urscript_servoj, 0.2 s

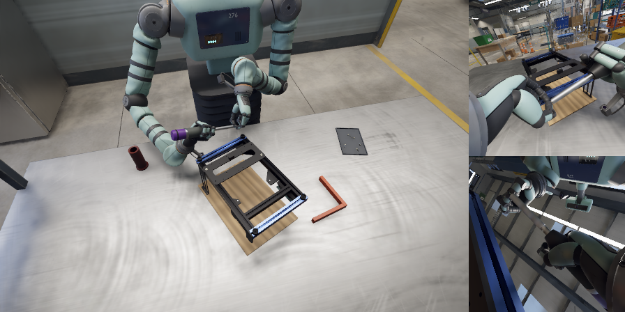R joints 22 33 -35 84 -15 83 -39, 462 -115 222, 71 57 40, -63 27 73, 0, tips 31 55 85, 16 29 62, 4 27 61. L joints 17 1 -44 128 16 -111 110, 387 -30 157, 22 -51 -83, -94 -34 -4, 0, tips 15 -34 90, 16 -45 91, 6 -37 56. Torso joints 255. Base. Camera 993 -133 744, -63 10 -77, 20 98 -4
servoj([0.3784, 0.5755, -0.6049, 1.4694, -0.2670, 1.4570, -0.6755]) # right
rq_move(255) # right
set_thumb([0.031, 0.055, 0.085]) # right
set_index([0.016, 0.029, 0.062]) # right
set_middle([0.004, 0.027, 0.061]) # right
servoj([0.2898, 0.0129, -0.7626, 2.2346, 0.2844, -1.9363, 1.9116]) # left
rq_move(255) # left
set_thumb([0.015, -0.034, 0.090]) # left
set_index([0.016, -0.045, 0.091]) # left
set_middle([0.006, -0.037, 0.056]) # left
set_torso([0.255])
set_base([0.000, 0.000, 0.0000])

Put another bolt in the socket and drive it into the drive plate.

servoj([0.3760, 0.5849, -0.6019, 1.4792, -0.2541, 1.4399, -0.6600]) # right
set_thumb([0.028, 0.058, 0.083]) # right
set_index([0.018, 0.038, 0.047]) # right
set_middle([0.004, 0.039, 0.046]) # right
servoj([0.2890, 0.0128, -0.7638, 2.2355, 0.2834, -1.9366, 1.9121]) # left
set_thumb([0.016, -0.035, 0.089]) # left
set_index([0.016, -0.043, 0.090]) # left
set_base([0.000, 0.000, -0.0002])
